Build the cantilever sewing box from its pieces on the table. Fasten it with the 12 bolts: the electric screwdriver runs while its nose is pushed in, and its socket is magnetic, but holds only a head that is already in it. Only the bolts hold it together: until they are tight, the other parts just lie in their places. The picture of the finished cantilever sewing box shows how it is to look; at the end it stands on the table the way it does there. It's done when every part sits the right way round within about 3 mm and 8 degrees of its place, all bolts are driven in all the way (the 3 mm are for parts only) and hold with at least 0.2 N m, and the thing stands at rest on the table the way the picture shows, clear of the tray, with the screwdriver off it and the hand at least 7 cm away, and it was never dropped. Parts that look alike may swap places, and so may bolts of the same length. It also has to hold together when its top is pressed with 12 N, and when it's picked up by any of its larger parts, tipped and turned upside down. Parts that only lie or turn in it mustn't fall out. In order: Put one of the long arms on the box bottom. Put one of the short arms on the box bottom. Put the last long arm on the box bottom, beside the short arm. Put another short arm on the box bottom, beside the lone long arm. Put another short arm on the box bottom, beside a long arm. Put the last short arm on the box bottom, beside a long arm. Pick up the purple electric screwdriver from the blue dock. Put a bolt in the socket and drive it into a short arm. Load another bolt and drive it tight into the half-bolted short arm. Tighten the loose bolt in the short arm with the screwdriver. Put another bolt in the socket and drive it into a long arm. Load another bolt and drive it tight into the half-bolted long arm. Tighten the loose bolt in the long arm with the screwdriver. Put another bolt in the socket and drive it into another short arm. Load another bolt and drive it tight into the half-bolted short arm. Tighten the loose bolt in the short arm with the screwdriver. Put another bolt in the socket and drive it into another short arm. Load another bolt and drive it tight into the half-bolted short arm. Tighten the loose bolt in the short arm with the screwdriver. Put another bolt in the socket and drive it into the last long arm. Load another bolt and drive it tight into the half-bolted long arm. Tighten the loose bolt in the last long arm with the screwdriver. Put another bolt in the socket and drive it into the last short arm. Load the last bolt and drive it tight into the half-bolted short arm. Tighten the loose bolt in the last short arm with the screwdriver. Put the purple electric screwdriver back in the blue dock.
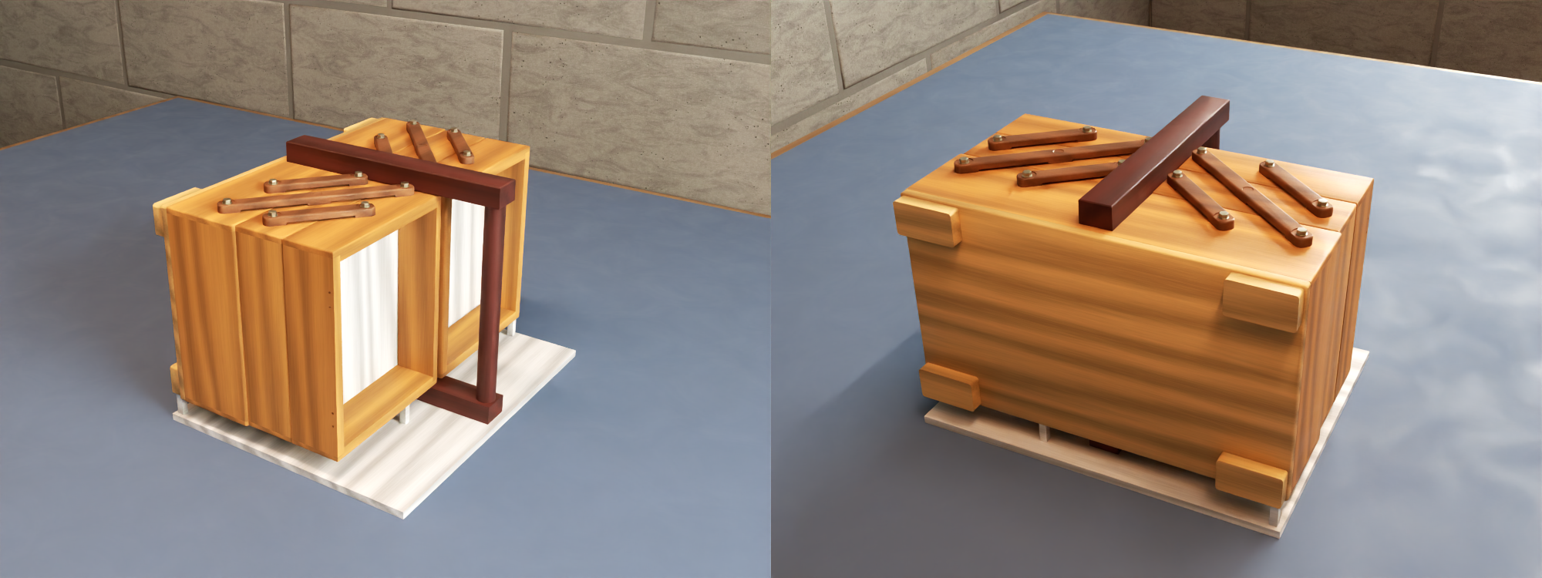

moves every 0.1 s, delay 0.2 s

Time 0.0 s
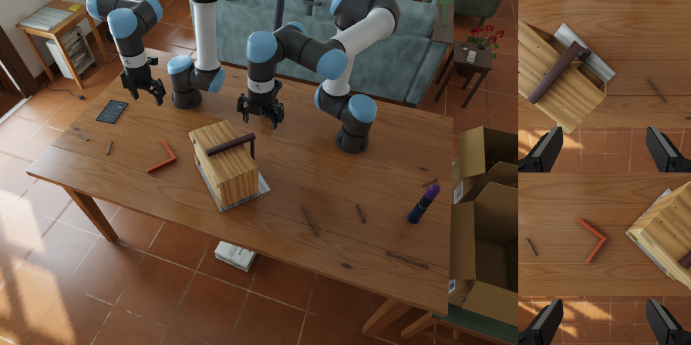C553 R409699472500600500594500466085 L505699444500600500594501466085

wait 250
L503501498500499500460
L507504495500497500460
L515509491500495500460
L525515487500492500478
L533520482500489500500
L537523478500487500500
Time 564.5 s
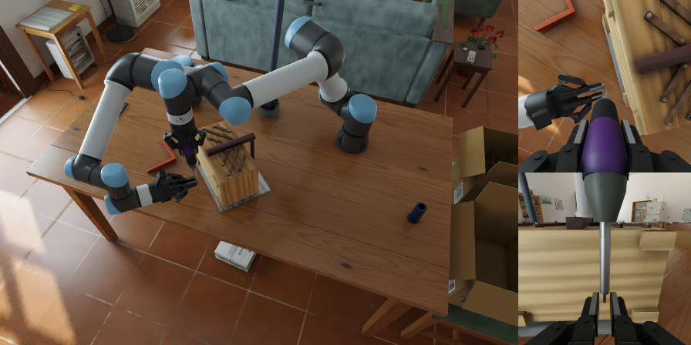C553 R443763434590510542542500409012 L445721435500600500598500518035

R487500503498498500500 L501490500
R480500507496496500500 L501486500
R474500514493493500500 L501479500
R470500522490490501500 L500472499
R470500529488488501500 L504465499
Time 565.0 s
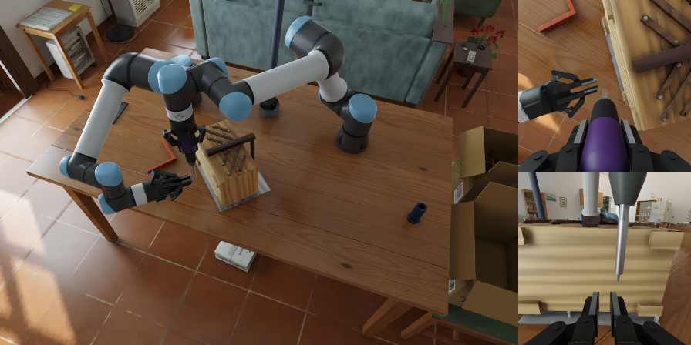C553 R436763436589512545546496411012 L446717435500600500598500518035

R473500534488487501500 L512464499
R473501538488487501500 L522467499
R472502539487486502500 L531474499
R472504538486486502500 L539483499
R473504538486486502500 L545488499
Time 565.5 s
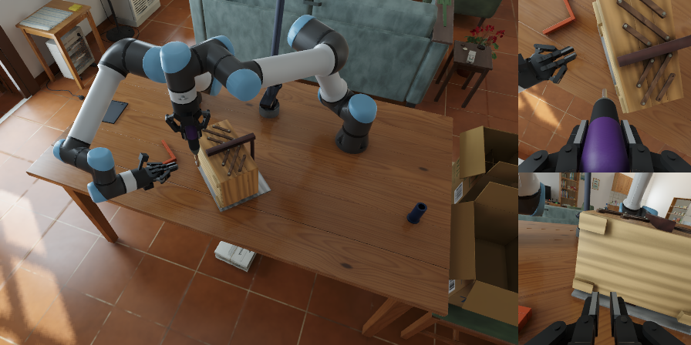C553 R420764454577524559564478426012 L453699435500600500598500518035

R474505538487486502500 L546492500
R473505537487486502500 L545495500
R473504536487486501500 L539498499
R474503535486486502500 L532500498
R475503535486486502500 L524502499
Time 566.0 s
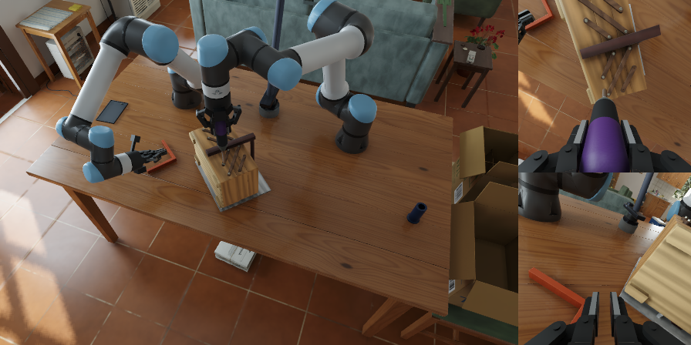C553 R405767475561542567579463451012 L477695434499600500598501518035

R475503535487487502500 L518503500
R475503536487487502500 L512503499
R475502537487486502500 L506502500
R474502538487486502500 L502501500
R474503538486486502500
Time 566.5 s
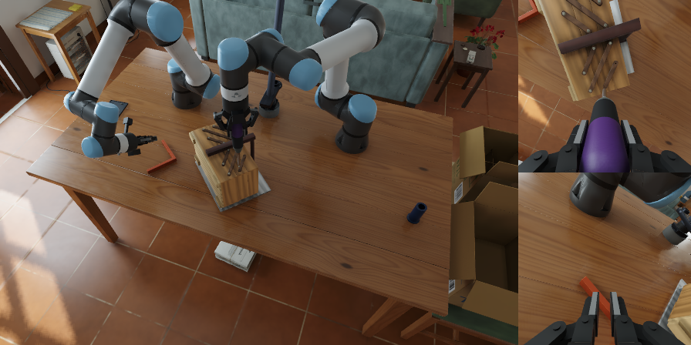C553 R391768495544559567588456481012 L487697433500600500598500518035

R474503537486486502500 L500499500
R474503535487486502500
R474503534487486502500
R475503535487486502500
R475503535487487502500
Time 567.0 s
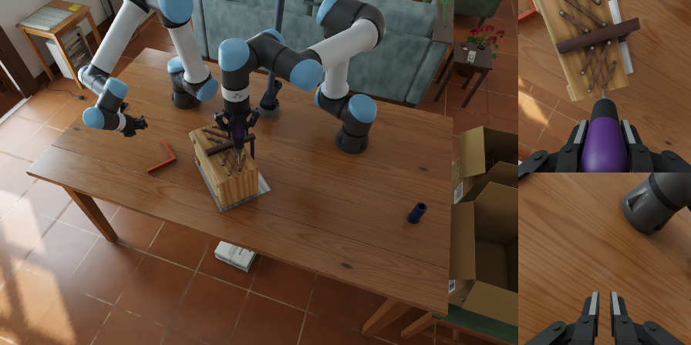C553 R376770515527576559589457515012 L488697433500600500598500518035

R474503537486487502500
R473502537487486502500
R473501536487486502500
R474501536487487502500
R474501537487487502500
